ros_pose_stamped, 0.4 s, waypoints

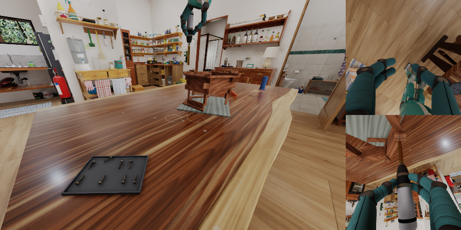R 573 -565 360, 59 -29 -76, 49 87 5, 21, tips 0 -20 145, 12 18 146, -12 19 146. L 419 524 291, 0 0 -100, 55 -83 0, 33, tips 0 26 146, 12 -24 147, -12 -24 146. Base. Head -44 25. Camera 168 -64 233, 65 -63 -42, -70 -72 0
right_pose: {position: {x: 0.5731, y: -0.5655, z: 0.3597}, orientation: {x: 0.245, y: 0.905, z: -0.065, w: 0.343}}
right_gripper: {position: 0.0213}
right_thumb: {thumb_x: 0.0000, thumb_y: -0.0199, thumb_z: 0.1448}
right_index: {index_x: 0.0115, index_y: 0.0179, index_z: 0.1462}
right_middle: {middle_x: -0.0115, middle_y: 0.0190, middle_z: 0.1461}
left_pose: {position: {x: 0.4194, y: 0.5237, z: 0.2912}, orientation: {x: 0.957, y: 0.289, z: -0.002, w: 0.001}}
left_gripper: {position: 0.0331}
left_thumb: {thumb_x: 0.0000, thumb_y: 0.0260, thumb_z: 0.1458}
left_index: {index_x: 0.0115, index_y: -0.0244, index_z: 0.1471}
left_middle: {middle_x: -0.0115, middle_y: -0.0241, middle_z: 0.1463}
base: {forward: 0.0000, left: 0.0000, turn_left: 0.000}
head: {pan: -0.769, tilt: 0.435}

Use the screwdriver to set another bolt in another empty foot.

right_pose: {position: {x: 0.5728, y: -0.5653, z: 0.3605}, orientation: {x: 0.245, y: 0.905, z: -0.065, w: 0.343}}
right_gripper: {position: 0.0067}
right_thumb: {thumb_x: 0.0000, thumb_y: 0.0051, thumb_z: 0.1329}
right_index: {index_x: 0.0115, index_y: -0.0001, index_z: 0.1401}
right_middle: {middle_x: -0.0115, middle_y: -0.0043, middle_z: 0.1368}
left_pose: {position: {x: 0.4191, y: 0.5240, z: 0.2919}, orientation: {x: 0.957, y: 0.289, z: -0.001, w: 0.002}}
left_thumb: {thumb_x: 0.0000, thumb_y: 0.0259, thumb_z: 0.1459}
left_index: {index_x: 0.0115, index_y: -0.0245, index_z: 0.1470}
left_middle: {middle_x: -0.0115, middle_y: -0.0240, middle_z: 0.1463}
base: {forward: -0.0002, left: 0.0001, turn_left: 0.000}
